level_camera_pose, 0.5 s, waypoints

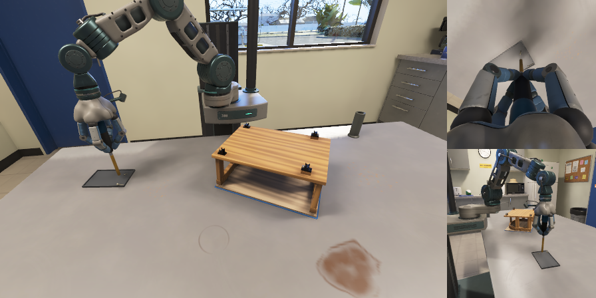R -388 309 572, 0 100 0, 20 0 -98, 16, tips 0 -17 154, 17 0 155, 0 18 155, -17 0 155. Base. Camera 448, -2 51 86, 100 4 0
R403577393500600500520500402016t500500500i500500500m500500500r500500500 B500500500

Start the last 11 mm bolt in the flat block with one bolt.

R405578396500600500520500402001t501518489i470499479m502467475r531499478
